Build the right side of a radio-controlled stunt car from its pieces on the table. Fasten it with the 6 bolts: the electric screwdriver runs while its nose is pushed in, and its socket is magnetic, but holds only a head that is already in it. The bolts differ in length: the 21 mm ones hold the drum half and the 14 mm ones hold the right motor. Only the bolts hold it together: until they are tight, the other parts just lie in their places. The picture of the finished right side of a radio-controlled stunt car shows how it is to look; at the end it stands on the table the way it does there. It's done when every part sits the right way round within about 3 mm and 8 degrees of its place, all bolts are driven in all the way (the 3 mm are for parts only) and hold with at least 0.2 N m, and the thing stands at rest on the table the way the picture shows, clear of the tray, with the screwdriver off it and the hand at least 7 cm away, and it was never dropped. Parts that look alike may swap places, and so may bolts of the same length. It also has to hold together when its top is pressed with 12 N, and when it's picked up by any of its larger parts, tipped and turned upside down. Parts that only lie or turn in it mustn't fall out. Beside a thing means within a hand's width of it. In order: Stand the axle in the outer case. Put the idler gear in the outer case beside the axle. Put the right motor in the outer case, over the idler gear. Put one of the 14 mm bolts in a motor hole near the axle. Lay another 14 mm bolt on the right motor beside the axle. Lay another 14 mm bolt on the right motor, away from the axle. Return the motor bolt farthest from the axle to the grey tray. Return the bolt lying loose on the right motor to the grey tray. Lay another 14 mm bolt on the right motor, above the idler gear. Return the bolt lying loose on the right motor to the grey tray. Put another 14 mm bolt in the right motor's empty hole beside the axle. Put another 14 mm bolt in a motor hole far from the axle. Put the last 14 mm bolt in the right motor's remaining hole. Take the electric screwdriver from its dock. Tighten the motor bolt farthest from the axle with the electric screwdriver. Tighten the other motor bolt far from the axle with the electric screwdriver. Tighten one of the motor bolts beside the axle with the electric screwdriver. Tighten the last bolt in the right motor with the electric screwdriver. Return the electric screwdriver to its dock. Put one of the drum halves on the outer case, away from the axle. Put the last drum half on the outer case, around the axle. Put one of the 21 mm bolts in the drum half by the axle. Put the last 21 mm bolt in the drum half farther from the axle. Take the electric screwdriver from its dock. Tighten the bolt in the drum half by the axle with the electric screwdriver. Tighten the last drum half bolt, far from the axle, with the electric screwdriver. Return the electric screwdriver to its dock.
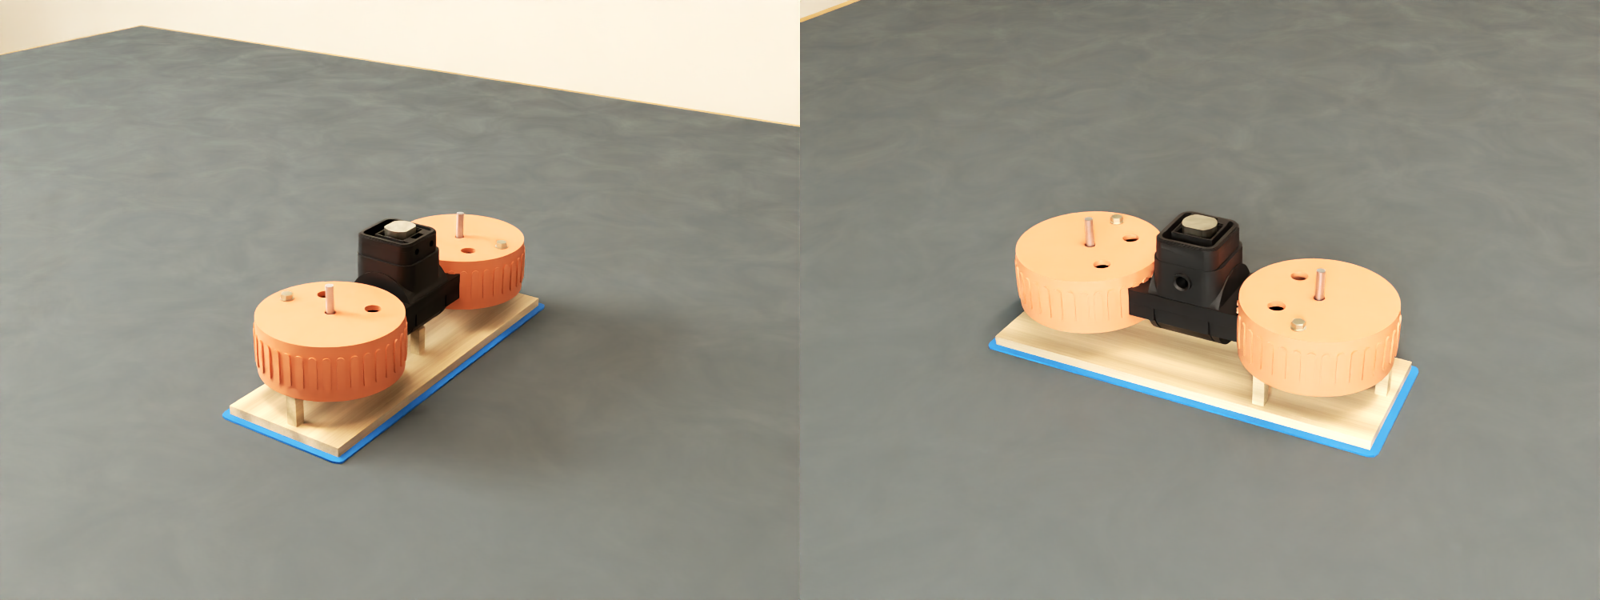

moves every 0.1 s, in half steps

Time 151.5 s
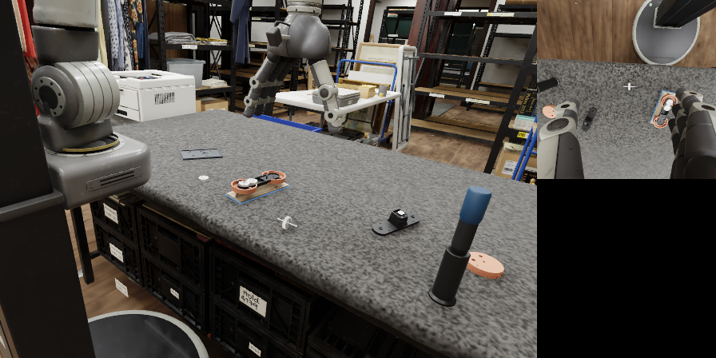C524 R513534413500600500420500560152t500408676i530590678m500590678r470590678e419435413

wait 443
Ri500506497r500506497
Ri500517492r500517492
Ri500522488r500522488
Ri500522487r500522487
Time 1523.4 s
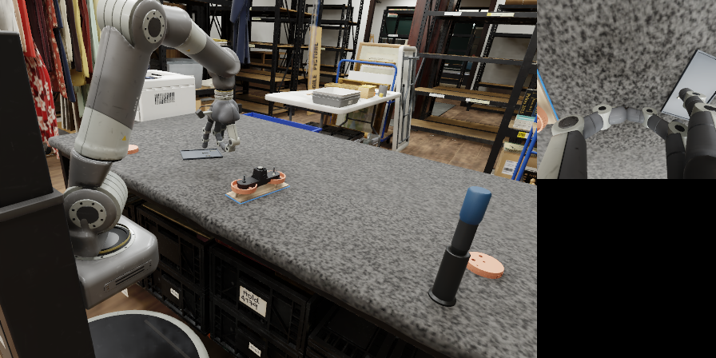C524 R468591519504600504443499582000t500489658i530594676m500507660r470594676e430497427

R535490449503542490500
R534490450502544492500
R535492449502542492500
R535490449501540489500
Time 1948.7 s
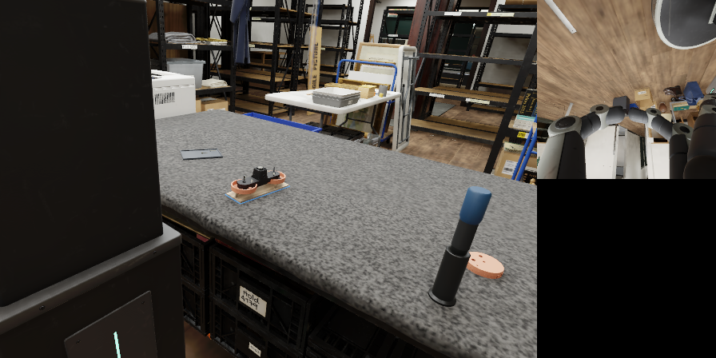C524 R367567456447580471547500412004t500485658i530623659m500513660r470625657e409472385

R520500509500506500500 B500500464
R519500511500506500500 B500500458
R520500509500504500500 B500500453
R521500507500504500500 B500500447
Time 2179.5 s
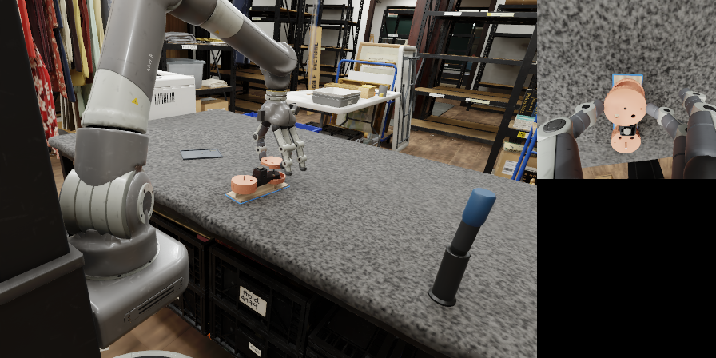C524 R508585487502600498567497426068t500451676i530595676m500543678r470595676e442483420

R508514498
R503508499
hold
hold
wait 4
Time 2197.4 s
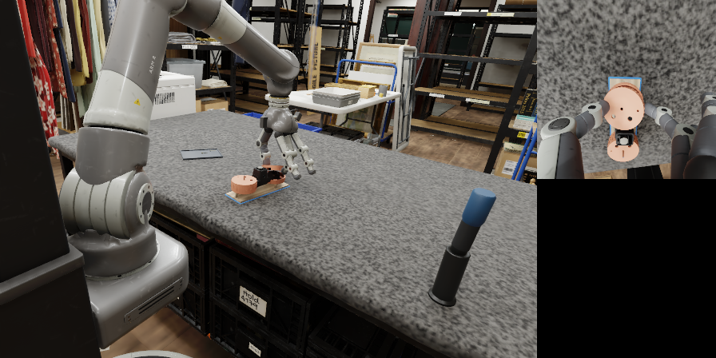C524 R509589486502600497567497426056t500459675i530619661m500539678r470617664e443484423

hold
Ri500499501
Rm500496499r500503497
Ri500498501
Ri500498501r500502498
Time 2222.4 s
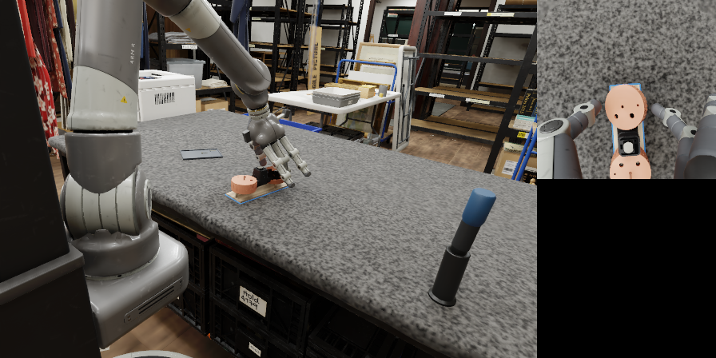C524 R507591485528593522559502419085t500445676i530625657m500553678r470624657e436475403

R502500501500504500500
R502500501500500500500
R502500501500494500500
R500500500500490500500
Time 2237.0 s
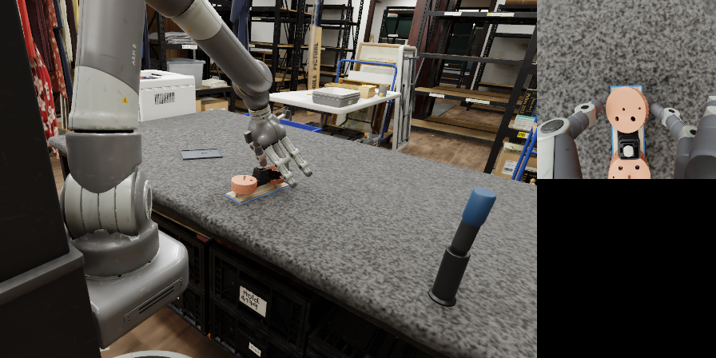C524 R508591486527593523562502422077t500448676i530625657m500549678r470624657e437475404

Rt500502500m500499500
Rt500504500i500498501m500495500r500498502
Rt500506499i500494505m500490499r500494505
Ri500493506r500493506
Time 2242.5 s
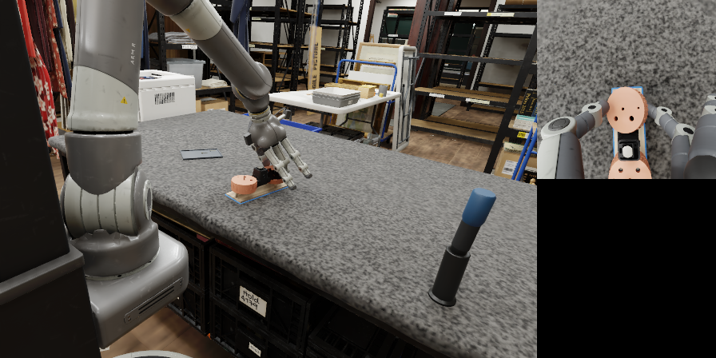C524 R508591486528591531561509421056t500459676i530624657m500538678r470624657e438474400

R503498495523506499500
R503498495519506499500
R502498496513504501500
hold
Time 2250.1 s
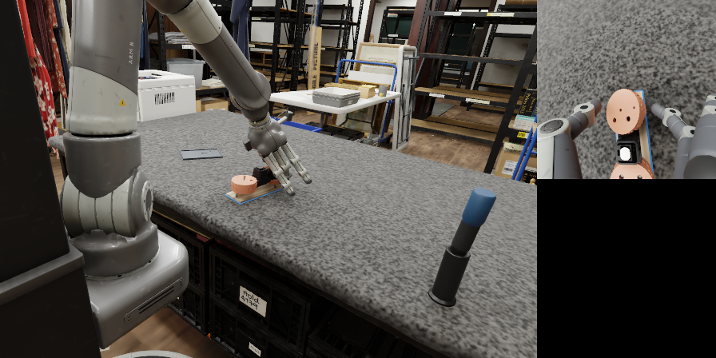C524 R509590485530585544557521421085t500445676i530624657m500553678r470624657e440473393

R500500500503500495500
R498500499505500491500
R498500499508500490500
R500500500507500492500
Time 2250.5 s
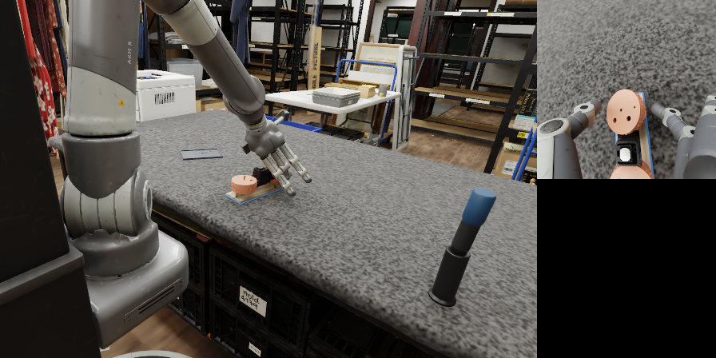C524 R509590485535581547559520422085t500445676i530624657m500553678r470624657e439472391

R500500500503500495500
hold
hold
hold
R500502500
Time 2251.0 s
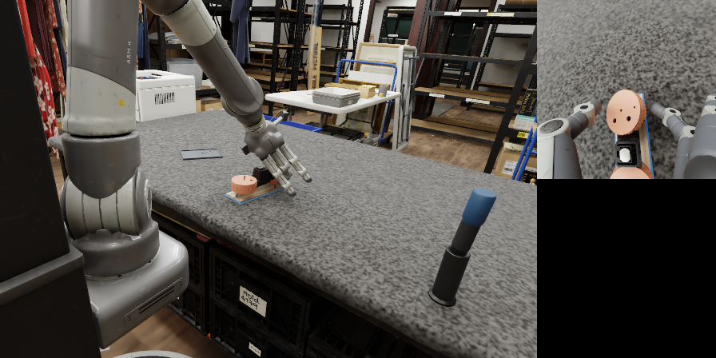C524 R509590485536580548559520422085t500445676i530624657m500553678r470624657e439472391

hold
hold
R501500498
hold
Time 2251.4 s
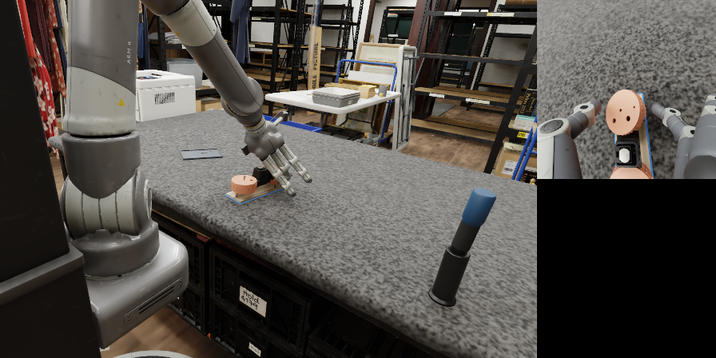C524 R509591485536580548559520422085t500445676i530624657m500553678r470624657e439472391

R500502500
hold
hold
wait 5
R500502500
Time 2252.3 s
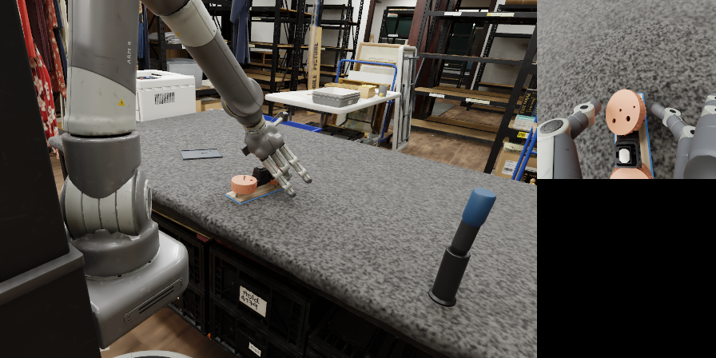C524 R509591485536580548559520422085t500445676i530624657m500553678r470624657e439472391

R501502498
R501502498
hold
hold
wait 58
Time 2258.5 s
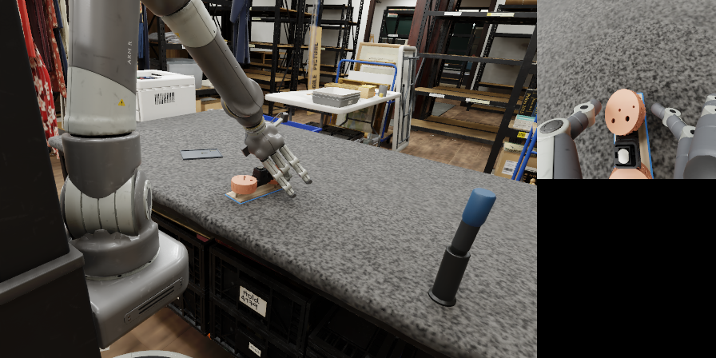C524 R509591485536580548559520422085t500445676i530624657m500553678r470624657e439472392

R500498500498498499500
R500498500497498496500
R502496501497500496500
R502496501496500498500
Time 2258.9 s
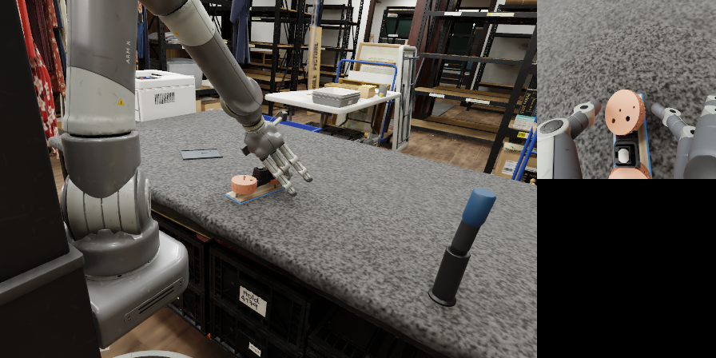C524 R509591485537580547560517422085t500445676i530624657m500553678r470624657e438472392

R502496501496500498500
hold
R500498500498500499500
hold
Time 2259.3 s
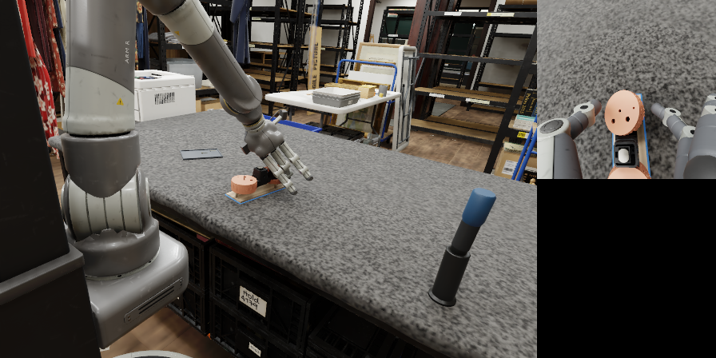C524 R509590485538581545560515422085t500445676i530624657m500553678r470624657e437472392

hold
hold
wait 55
R500500500499500497500
R500500500498500495500
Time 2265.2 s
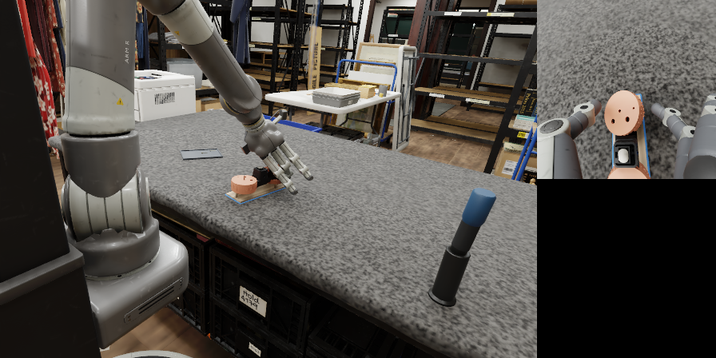C524 R509590485539581545560515422085t500445676i530624657m500553678r470624657e437472393

R499500502498500495500
R500500500497500496500
R502502501
hold
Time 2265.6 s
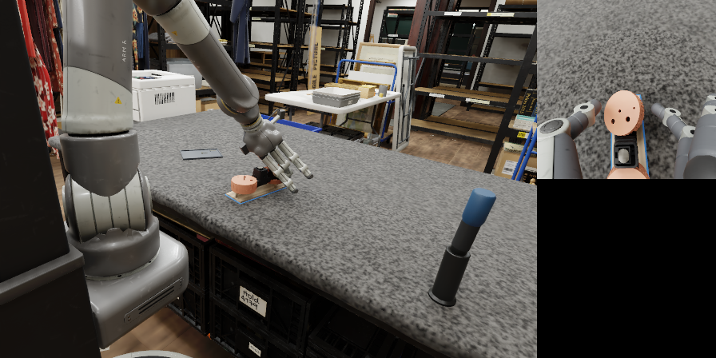C524 R509590485541580544561512422085t500445676i530624657m500553678r470624657e435473394

R500502500
hold
R499502497
hold
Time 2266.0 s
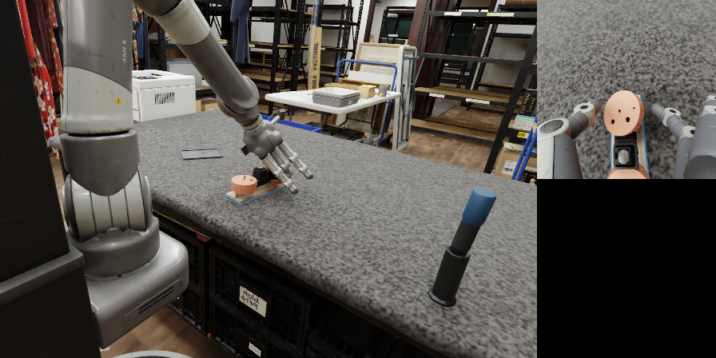C524 R509591485541580544561512422085t500445676i530624657m500553678r470624657e435473394

hold
R502500501
hold
hold
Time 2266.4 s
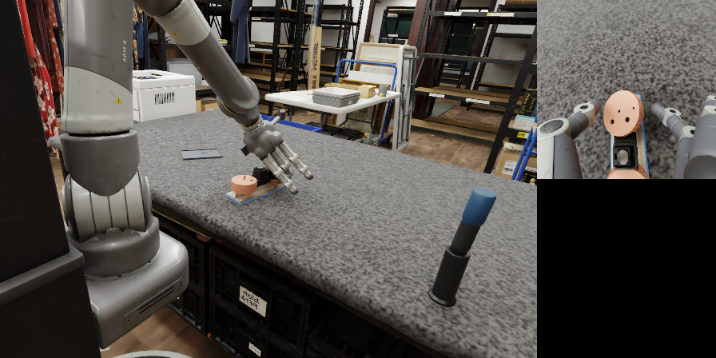C524 R509591485541580544561512422085t500445676i530624657m500553678r470624657e435473395

R500500500
hold
R499500502
R497500501
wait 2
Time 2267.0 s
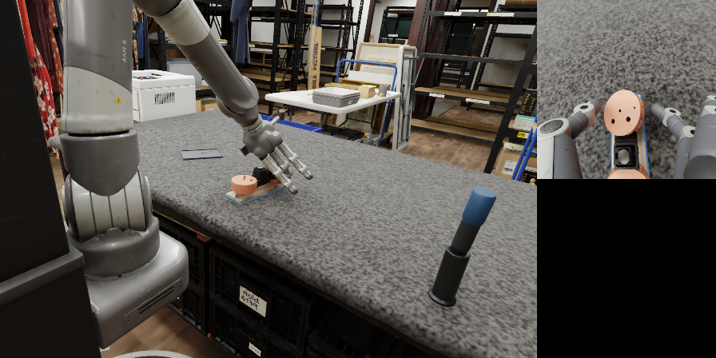C524 R509591485541580544561512422085t500445676i530624657m500553678r470624657e434473395

R500502500
hold
R501502498
hold
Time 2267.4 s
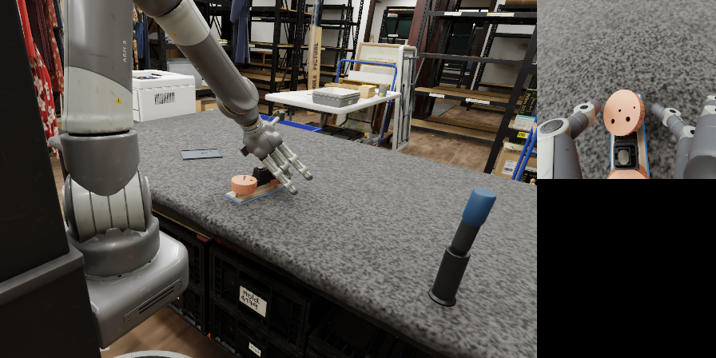C524 R509591485541580544561512422085t500445676i530624657m500553678r470624657e434473395

hold
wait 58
R500500500501502498500
R500498500
R499496502500500496500
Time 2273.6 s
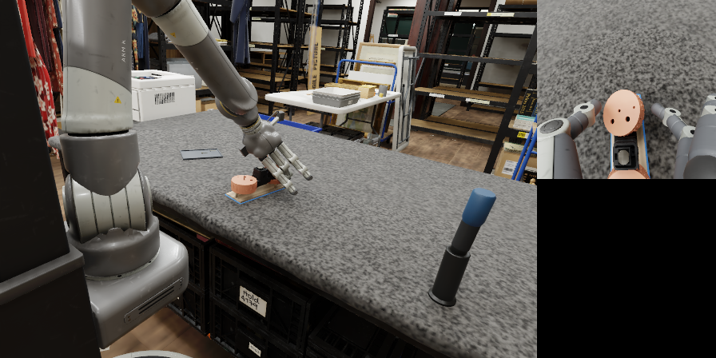C524 R509591485542580544560512421085t500445676i530624657m500553678r470624657e434473395

R502496501500502496500
R498498499
R498498499501502498500
R501498498
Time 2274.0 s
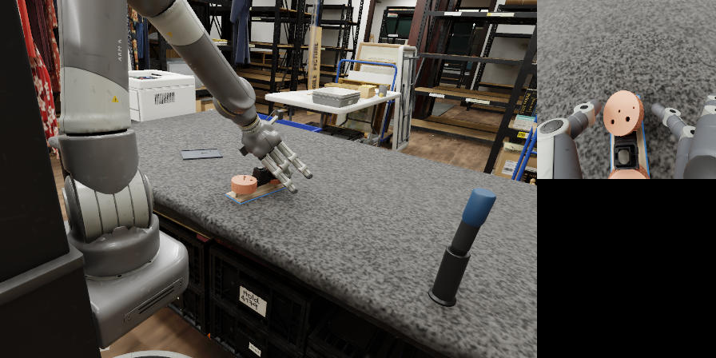C524 R509590485544578544560511420085t500445676i530624657m500553678r470624657e431473396

hold
hold
hold
hold
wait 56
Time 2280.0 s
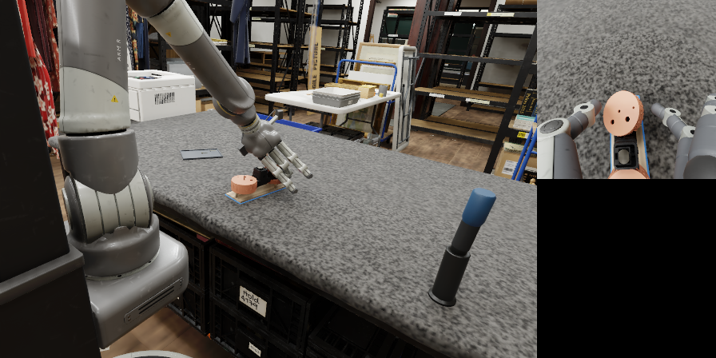C524 R509590485544578544560510420085t500445676i530624657m500553678r470624657e430473396

R500492500
R500484500
R500472500
R502460501
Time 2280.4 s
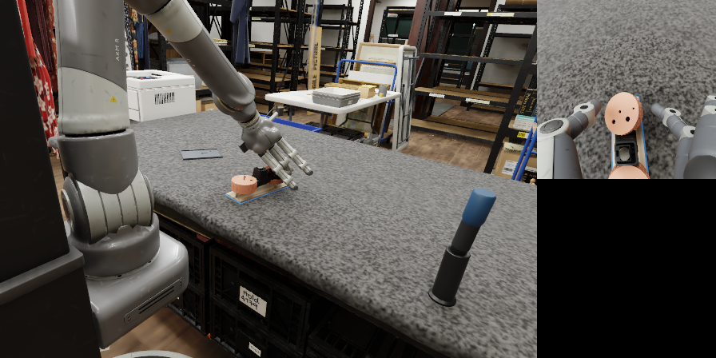C524 R509587485545578544560510420085t500445676i530624657m500553678r470624657e430473393

R500462500e509494466
R501474498
R501486498
R500494500
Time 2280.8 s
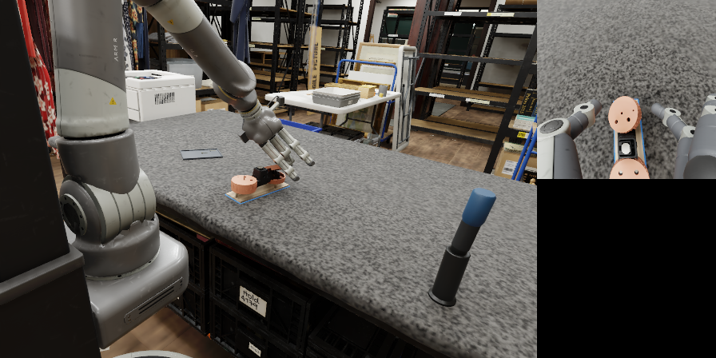C524 R510581485544578544560511420085t500445676i530624657m500553678r470624657e432472388

hold
hold
hold
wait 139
R500498500
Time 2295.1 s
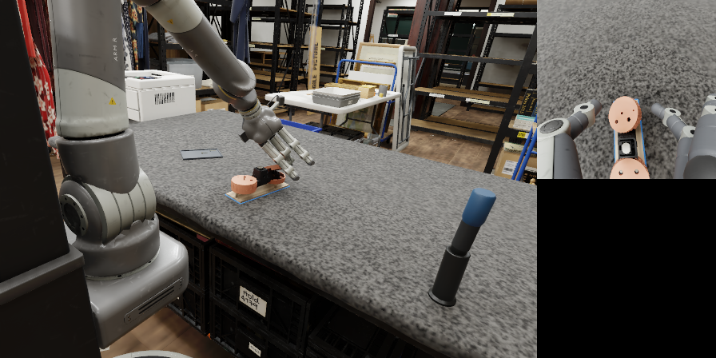C524 R510580485544578544560510420085t500445676i530624657m500553678r470624657e432472388

R500496500498498499500
R502496501495496502500
R501494503493492505500
R502490501489490508500
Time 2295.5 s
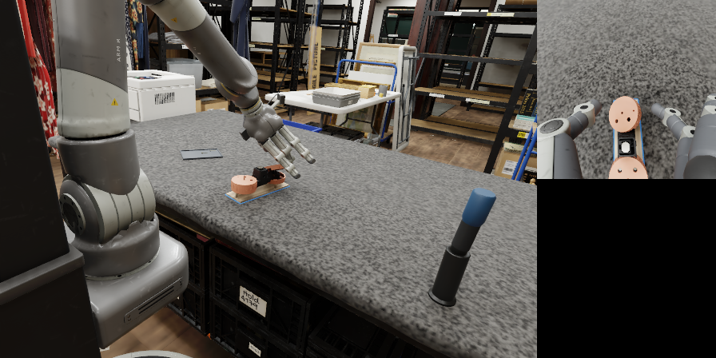C524 R510580485542580542562509422085t500445676i530624657m500553678r470624657e435471386

R499492502489488508500
R500496504490488506500
R501496503490488506500
R501496503484486507500
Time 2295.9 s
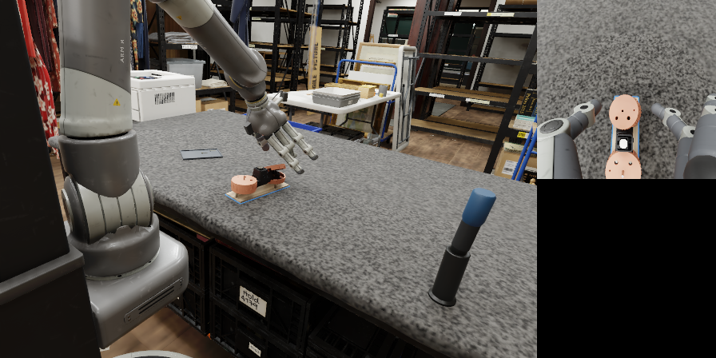C524 R509578486534586539569505427085t500445676i530624657m500553678r470624657e436472389

R500498504478482511500
R498500508474478513500
R498500508475476512500
R498500508474476511500
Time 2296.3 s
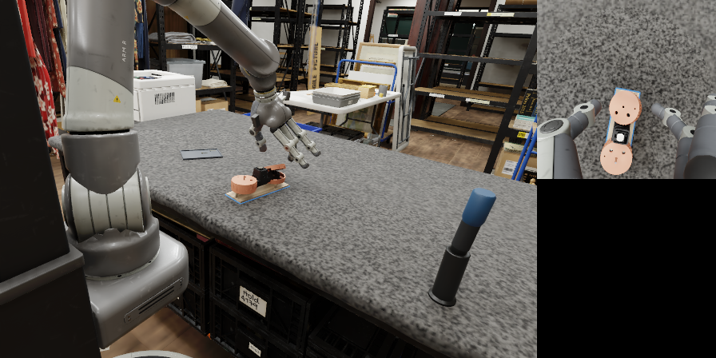C524 R509578487522594527579500439085t500445676i530624657m500553678r470624657e434474401

R496500507472478510500
R498502508473480508500
R498502508474480506500
R498502508472478505500
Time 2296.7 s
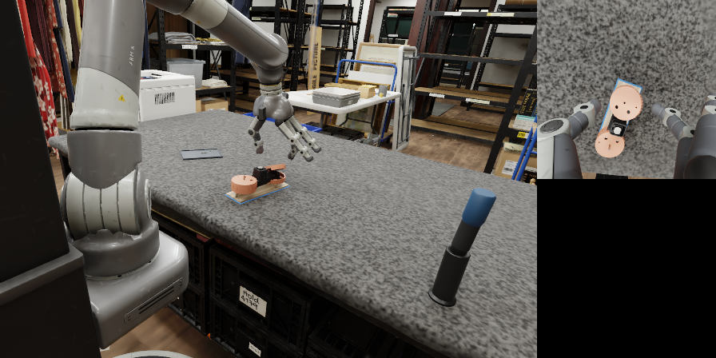C524 R508579488513599510588493453085t500445676i530624657m500553678r470624657e434479414

R496504507470478504500
R495508509470480502500
R497510510468480501500
R497510510469480499500
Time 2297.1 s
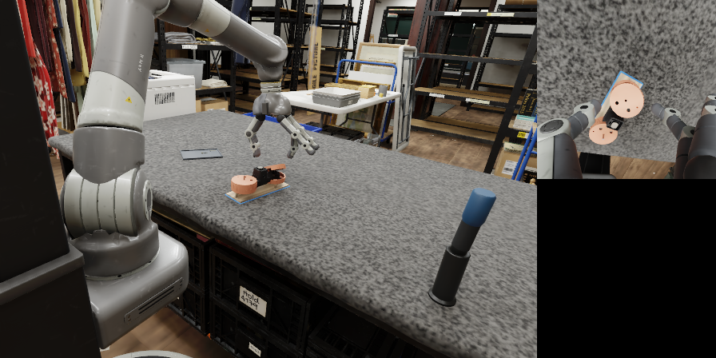C524 R507580490511599489595486471085t500445676i530624657m500553678r470624657e435487428

R496512507471482498500
R494510506471482498500
R495510509471482495500
R496510507473484495500
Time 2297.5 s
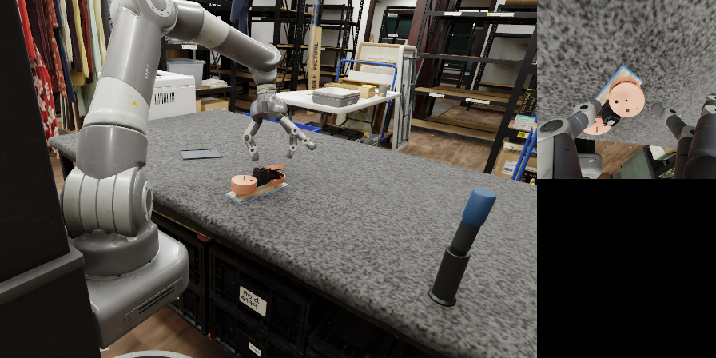C524 R506582491516594469597479488085t500445676i530624657m500553678r470624657e434495438

R497508505478488495500
R499506502484492496500
R499504502490494497500
R499500502494496499500
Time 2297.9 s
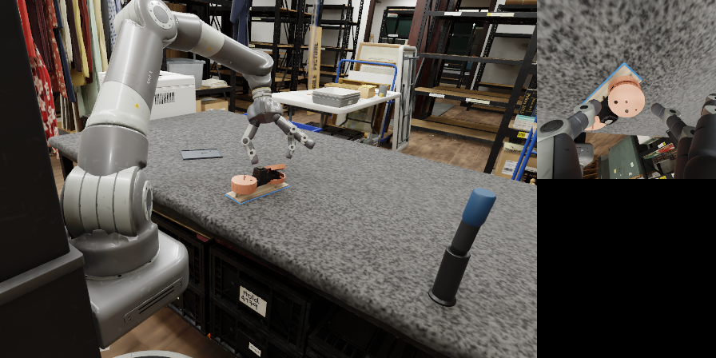C524 R506583491522589459597475498085t500445676i530624657m500553678r470624657e433500443

R498500499
hold
hold
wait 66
R503502499
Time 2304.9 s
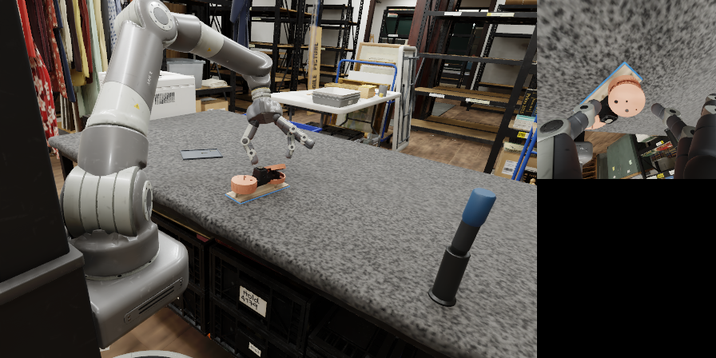C524 R506583491522588458597475499085t500445676i530624657m500553678r470624657e433500444

R504506497
R504512493
R503518490501500498500
R505520491
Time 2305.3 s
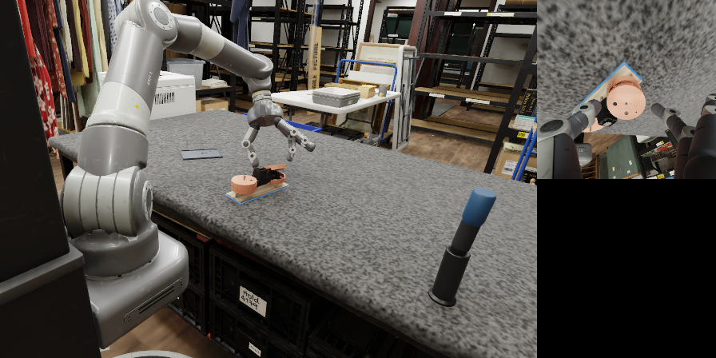C524 R507586490523588458597475499085t500445676i530624657m500553678r470624657e432500444

R505518491
R504516493
R503510495
R502506496
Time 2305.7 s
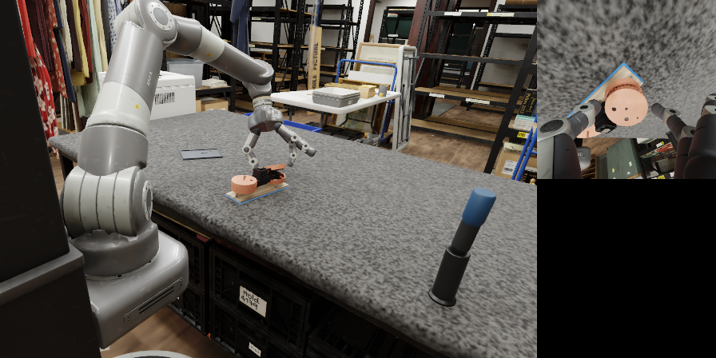C524 R507589488523588458597474499085t500445676i530624657m500553678r470624657e432500444

R501504498
hold
hold
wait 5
Rt500509500m500491500
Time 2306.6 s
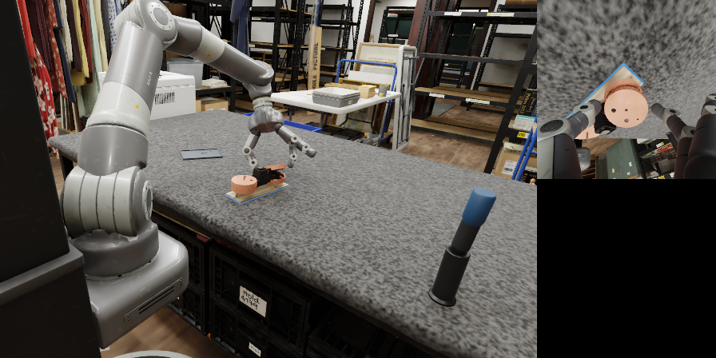C524 R508590488523588459597474499085t500445676i530624657m500553678r470624657e432500444

Rt500512500m500488500
Rt500512500m500488500
Rt500501500m500498500
Rt500502499i500498502m500493499r500496503
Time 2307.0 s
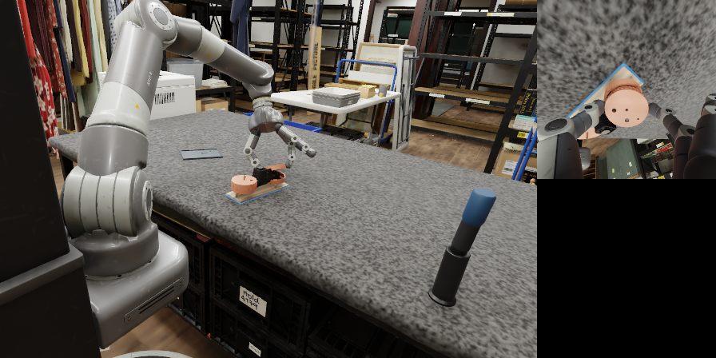C524 R508590488523588459597474499071t500452676i530624657m500546678r470624657e432500444

Rt500504499i500493506m500491498r500493506
Ri500491508m500491499r500492506
Rt500507500i500491507m500490499r500492506
Ri500491507m500491499r500492506
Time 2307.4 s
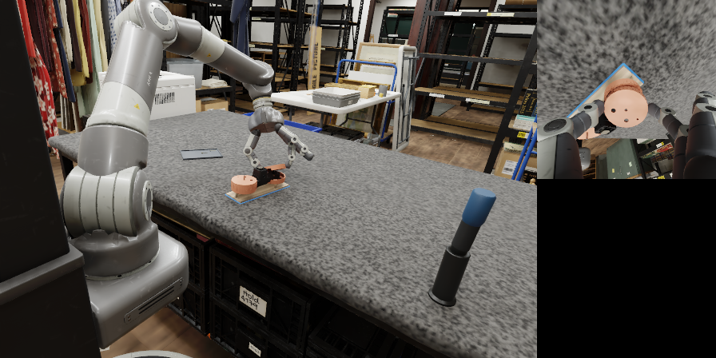C524 R508590488523588459597474499069t500452676i530613667m500545678r470615665e432500444

Ri500494504r500492505
Ri500497502r500492505
Rr500492505
Ri500497502r500492505
